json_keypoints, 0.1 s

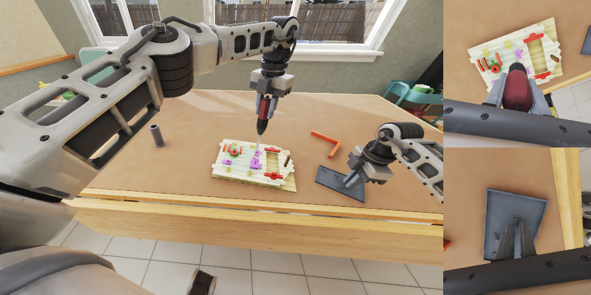R 548 -289 26, 0 0 -100, -99 -16 0, 10. L 583 43 217, 1 -1 -100, -42 -91 1, 34. Base. Head 20 42. Camera 119 28 458, 70 25 -67, 34 -94 0
{"right": {"points": [548.2, -289.0, 146.0, 563.3, -286.3, 26.0, 533.5, -291.2, 26.0]}, "left": {"points": [582.2, 43.8, 336.7, 571.8, 17.9, 216.9, 594.6, 67.1, 216.5]}, "base": [0.0, 0.0, 0.000], "head": [0.342, 0.732]}

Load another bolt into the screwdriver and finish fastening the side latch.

{"right": {"points": [548.0, -289.1, 138.0, 563.3, -286.3, 18.0, 533.5, -291.2, 17.9]}, "left": {"points": [581.6, 44.8, 335.7, 578.5, 34.2, 215.8, 587.1, 52.7, 215.6]}, "base": [0.0, 0.1, 0.000]}
